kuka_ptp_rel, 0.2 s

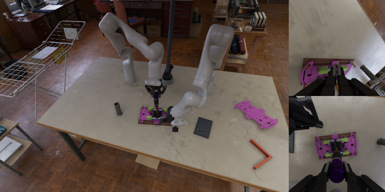R joints 16 40 -53 81 32 75 -66, 413 20 985, -1 0 -100, 7 -100 0, 32. L joints 4 42 -7 93 -33 52 -15, 523 104 870, -11 -49 -87, 50 -78 38, 2. Camera 1136 250 1712, -66 -28 -69, -32 94 -8

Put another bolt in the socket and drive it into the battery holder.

R: PTP_REL {A1 -0.04, A2 0.00, A3 0.01, A4 0.07, A5 0.01, A6 -0.07, A7 0.00}
R: GRIP(14.9)
L: PTP_REL {A1 -5.73, A2 4.08, A3 -11.49, A4 -2.92, A5 5.57, A6 -1.59, A7 7.43}
L: GRIP(0.0)
